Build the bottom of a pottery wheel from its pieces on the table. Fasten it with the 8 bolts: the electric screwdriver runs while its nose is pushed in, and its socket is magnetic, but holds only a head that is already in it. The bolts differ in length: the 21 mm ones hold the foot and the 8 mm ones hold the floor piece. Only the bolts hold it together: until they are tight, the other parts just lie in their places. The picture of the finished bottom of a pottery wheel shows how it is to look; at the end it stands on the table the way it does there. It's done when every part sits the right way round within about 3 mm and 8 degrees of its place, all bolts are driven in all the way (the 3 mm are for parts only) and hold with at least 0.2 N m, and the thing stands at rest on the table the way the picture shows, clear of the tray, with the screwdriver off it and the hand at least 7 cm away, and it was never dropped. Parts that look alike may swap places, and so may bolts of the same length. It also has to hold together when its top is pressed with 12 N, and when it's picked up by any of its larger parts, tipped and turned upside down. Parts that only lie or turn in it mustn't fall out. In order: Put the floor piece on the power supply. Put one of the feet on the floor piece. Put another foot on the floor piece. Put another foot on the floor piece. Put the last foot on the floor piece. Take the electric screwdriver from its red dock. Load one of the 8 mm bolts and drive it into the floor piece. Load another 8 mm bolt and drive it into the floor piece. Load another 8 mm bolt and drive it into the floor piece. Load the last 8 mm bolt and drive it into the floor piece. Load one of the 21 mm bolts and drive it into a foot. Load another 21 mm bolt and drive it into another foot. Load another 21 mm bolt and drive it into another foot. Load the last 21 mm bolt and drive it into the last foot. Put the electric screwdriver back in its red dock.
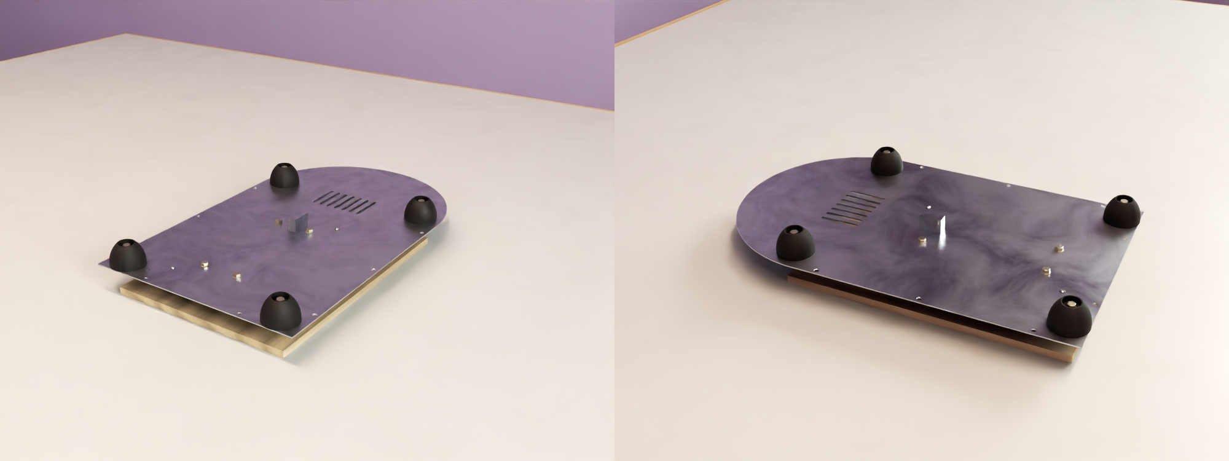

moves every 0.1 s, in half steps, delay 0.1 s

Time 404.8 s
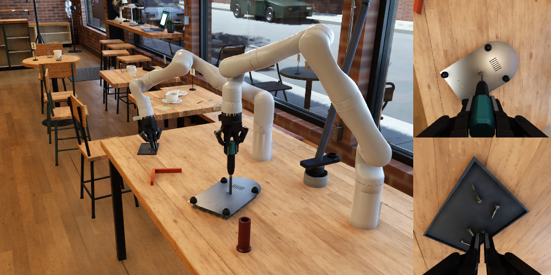C521 R432703751522593472577501564006e470590733 L520654618501600500593499538027e580546577

hold
hold
hold
hold
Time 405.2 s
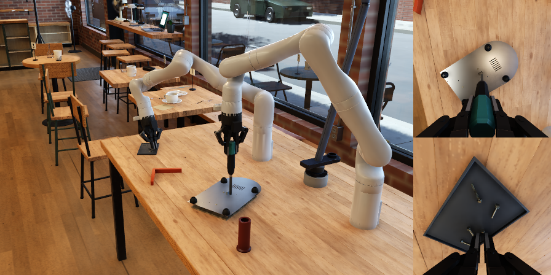C521 R432703751522593472577501564006e470590733 L520654618501600500593499538027e580546577

hold
hold
hold
hold
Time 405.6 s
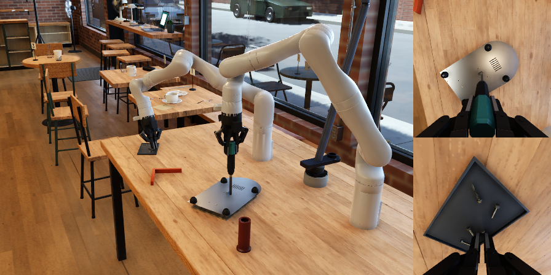C521 R432703751522593472577501564006e470590733 L520654618501600500593499538027e580546577

hold
hold
L500510500
hold
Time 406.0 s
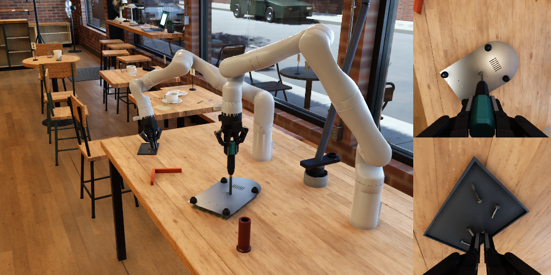C521 R432703751522593472577501564006e470590733 L520654618501600500593499538027e581546577

hold
R500504500500500500495
hold
hold
hold
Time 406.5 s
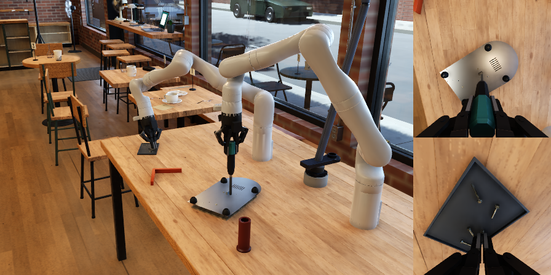C521 R432703751522593472577501564002e470590733 L520654618501600500593499538027e580546577

hold
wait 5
R500500500 L502504499
R500482500e501494494 L502486499
R500462500 L502466499
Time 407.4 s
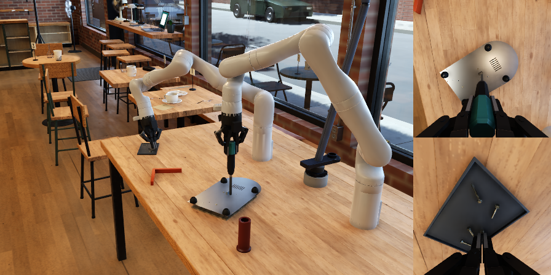C521 R432703751522593472577501564002e470590733 L520654618501600500593499538027e581546577

R497450499 L502452499
R499458498 L498446501
R502476499 L499458498
L500466500
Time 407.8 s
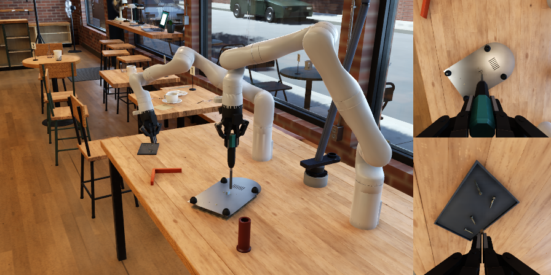C521 R431694751522593472577501564002e472586732 L521645618501600500593499538027e583544576

L500480500
hold
hold
hold
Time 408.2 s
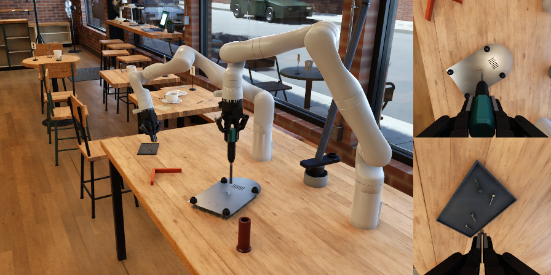C521 R432693751522593472577501564002e472586732 L520641618501600500593499538027e584544576

hold
hold
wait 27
R501490497497494502500 L500490500500506500500
R505472492492482502500 L500474500500518500500
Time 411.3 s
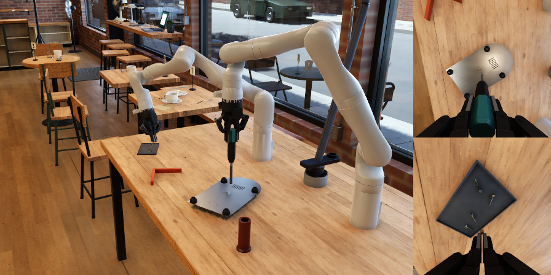C521 R432693751522593472577501564002e472586732 L520641618501600500593499538027e584544576

R513460476487470506500 L498458501500528500500
R527464448482458509500 L497450499500532500500
R538478428478452511500 L497448502500534500500
R539486422477452512500 L491448505500536500500
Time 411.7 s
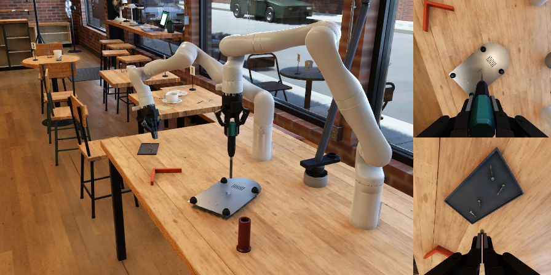C521 R434687747524592469565508575002e475580732 L520635618501600500597499524027e585543576

R540490424476452510500 L485452514500536500500
R542494423477452512500e518472480 L479460520500536500500
R541494421475452513500 L474464526500536500500
R541492421473452514500 L471466529500536500500
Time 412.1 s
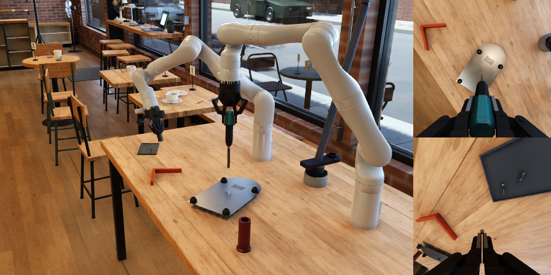C521 R443685729529588463528529591002e480573727 L517624620500600500600500494027e582545576

R541492425474454516500 L468472532500534500500
R542492423474456516500 L468476532500534500500
R540494424473456517500 L472486527500530500500
R540494424473454517500 L481500519500526500500
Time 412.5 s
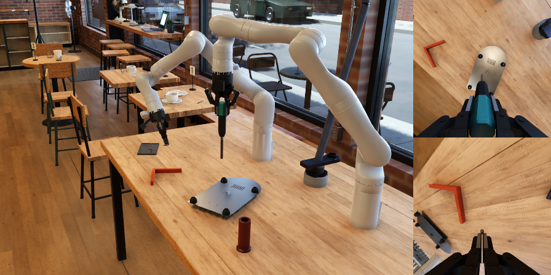C521 R452683712533584457492548588002e484567725 L511617626501600500595499468027e574551582

R540494424472456519500 L487506510500518500500
R541494421472458519500e515484491
R542496423472458519500
R542494423470458521500
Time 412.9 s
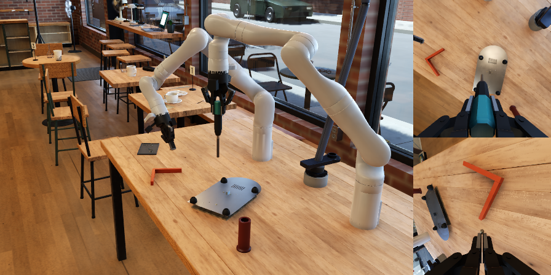C521 R460682695537580452458560568002e488563724 L508618629501600500590499456027e570555585

R542492423469458522500
R543492424469460522500
R546494425470460523500
R548494426470462523500
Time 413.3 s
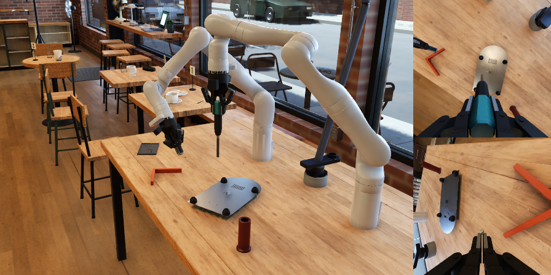C521 R469681678540575447431563536002e490561724 L508618629501600500590499456027e570554585

R551494426470462523500
R550494429468462524500
R552496433468462524500e500500500
R556496435466464525500
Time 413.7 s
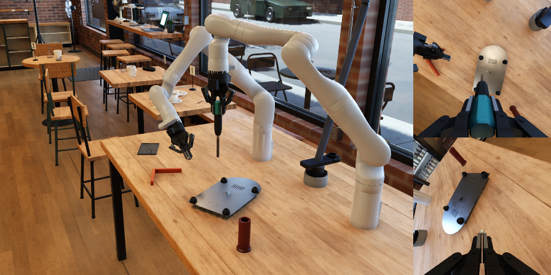C521 R480680662544570443415553500002e490560724 L508618629501600500590499456027e570554585

R559496436466466525500
R559494440467466527500
R557494439467466527500
R557496439467468527500
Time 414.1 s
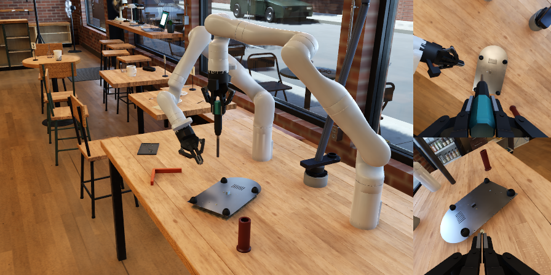C521 R492679648546564439411532466002e490561725 L508618629501600500590499456027e570554585

R550498444470472523500e485516502
R538498451473478521500
R528498462482486516500
R522500470491492508500
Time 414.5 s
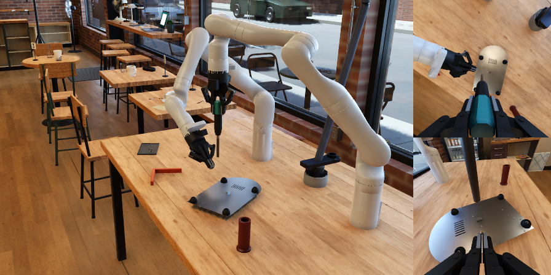C521 R502678636548559436418506443002e487564725 L508618629501600500590499456027e570554585

R514498480
R506500491
hold
hold
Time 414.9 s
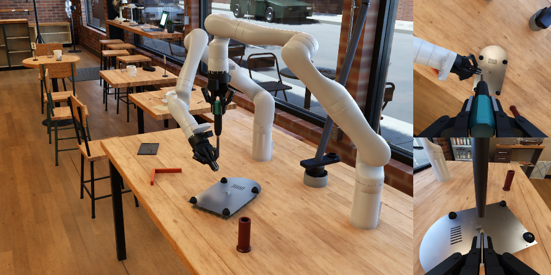C521 R506678632549558435420500440002e486565724 L508618629501600500590499456027e570554585

hold
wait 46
L500500500
L500508500
L498518501500498500500
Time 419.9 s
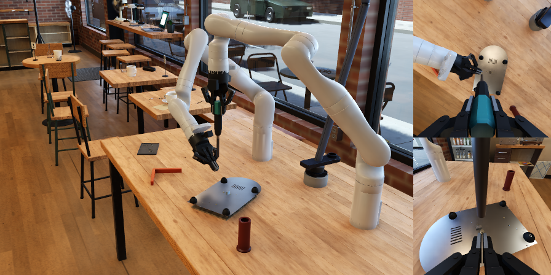C521 R506678632549558435420501440002e486565724 L508618629501600500590499456027e570554585

L497526499
L499528498500498500500
L499524498
L500518500
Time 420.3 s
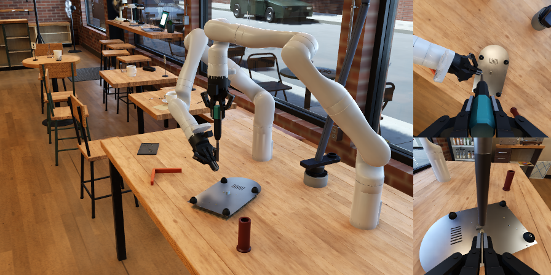C521 R506678632549558435420501440002e486565724 L507623629501600500590499457027e570554584

L501512502
L501510502
R500498500 L500504500
L500502500
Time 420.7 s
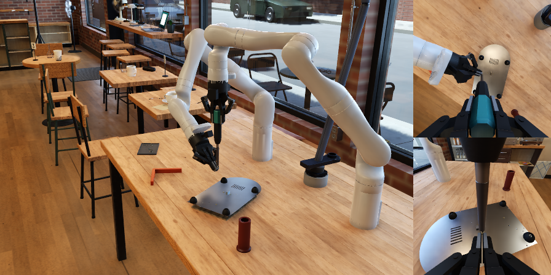C521 R506678632549558435420501440002e486565724 L507627629501600500590499457027e570554583

L500502500
L500502500
L500502500
hold
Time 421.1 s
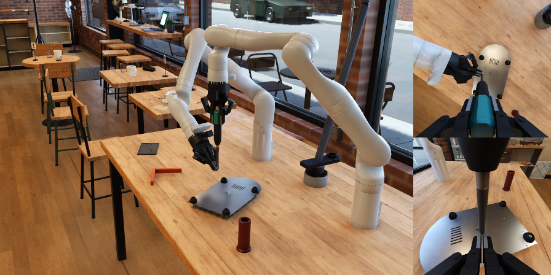C521 R506678632549558435420501440002e486565724 L507627629501600500590499457027e570554583

L500500500
L500500500
L500502500
L500502500
L500502500
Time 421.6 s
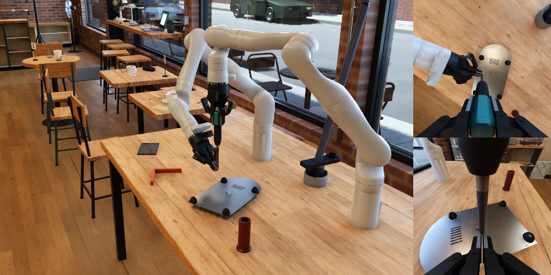C521 R506678632549558435420501440002e486565724 L507628629501600500590499457027e570554583

hold
hold
L500500500
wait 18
R500500500500500500514
R500500500500500500512
hold
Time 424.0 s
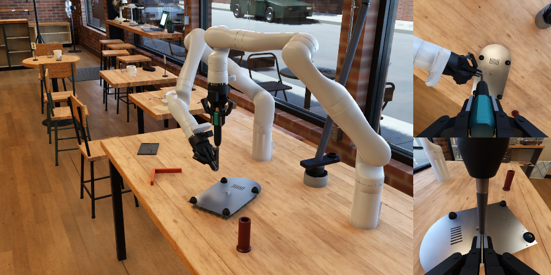C521 R506678632549558435420501440006e486565724 L508629629501600500590499457027e570554582

hold
R498500501
R490502513502502499500
R477502531503504498500 L500498500
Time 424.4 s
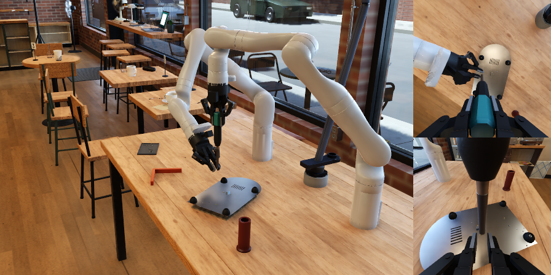C521 R506678632549558435420501440018e486565724 L507629629501600500590499457027e570554582

R463502546514510492500
R459502556523516484492
R452502567531524478500
R446504576538528477500
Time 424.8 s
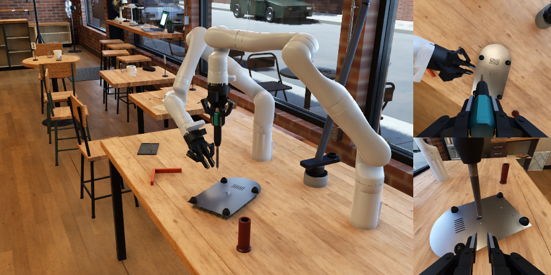C521 R499678641548561437416511447018e488563726 L507629629501600500590499457027e570554582

R441502581540530478500e522478479
R443506582540530478500 L498498497
R443506582539532479500 L494500478
R444508584540534480500 L488504453
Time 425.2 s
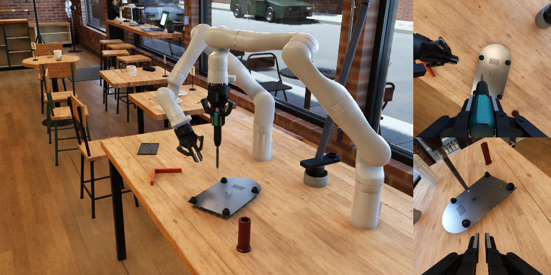C521 R487679658545570445411537473010e492558724 L507629629501600500590499457027e570554582

R443506582541534482500 L478508426
R443506582539536483500 L475510414
R441504581539536483500 L473518411e497504445
R441504583538538486500 L478530422
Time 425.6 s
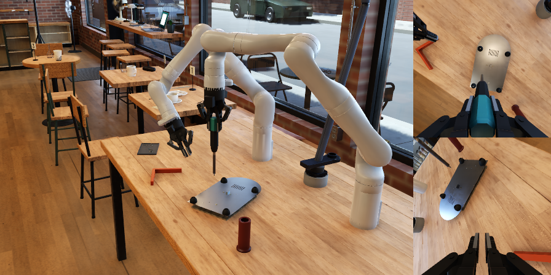C521 R475680676543578454415552509010e493558722 L503631615501600500590499457027e570554575

R441506581537538487500 L485544446
R440508582537540487500 L491550470
R441508581538540489500 L497546488
R443506582537540491500e481520481 L500534496498498501500
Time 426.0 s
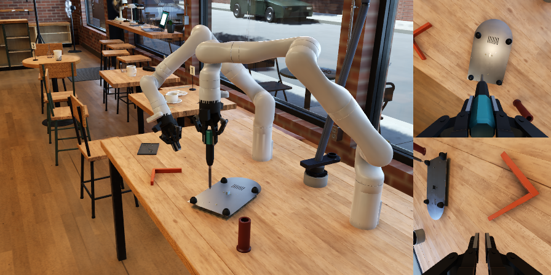C521 R464681691540584463426553541010e491560720 L500638604501600501590499457027e569555567

R443506582535540492500 L500516500
R441508581534542493500
R441508581535542495500 L500498500
R443506582533542496500
